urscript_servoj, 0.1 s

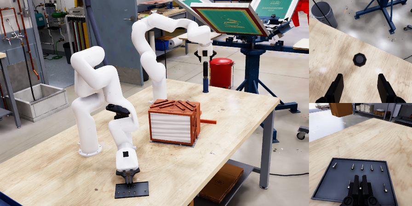R joints -2 15 3 158 -130 57 173, 443 -449 28, 62 -63 -47, -72 -70 0, 6. L joints -31 -29 -19 142 -43 61 -93, 219 688 270, -22 45 -87, 90 44 0, 62. Camera 1299 -1315 907, -57 73 -39, 80 59 -7
servoj([-0.0353, 0.2542, 0.0540, 2.7491, -2.2625, 1.0026, 3.0168]) # right
rq_move(238) # right
servoj([-0.5419, -0.5112, -0.3281, 2.4741, -0.7528, 1.0673, -1.6204]) # left
rq_move(76) # left

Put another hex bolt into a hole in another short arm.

servoj([-0.0377, 0.2176, 0.0526, 2.7591, -2.2532, 0.9839, 2.9949]) # right
rq_move(254) # right
